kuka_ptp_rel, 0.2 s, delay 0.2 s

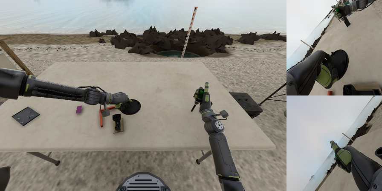R joints 0 18 9 101 118 -12 -8, 548 -287 188, 69 70 18, 68 -71 18, 0, tips 66 95 80, 22 45 81, 5 36 71, -11 33 68, -29 47 75. L joints 112 39 -141 108 32 -4 63, 488 104 94, 15 -14 -98, -52 83 -20, 0, tips 18 -36 106, 19 -55 108, 7 -45 63, -10 -43 56, -22 -42 51. Torso joints 374. Base. Head 0 45. Camera 103 0 585, 71 0 -71, 0 -100 0

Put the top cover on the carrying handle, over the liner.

R: PTP_REL {A1 -0.02, A2 -0.80, A3 0.47, A4 -0.90, A5 1.72, A6 -1.04, A7 -2.49}
L: PTP_REL {A1 -2.77, A2 -0.73, A3 1.65, A4 -7.59, A5 -8.60, A6 13.45, A7 -0.04}
SET_torso({t1 1.8})
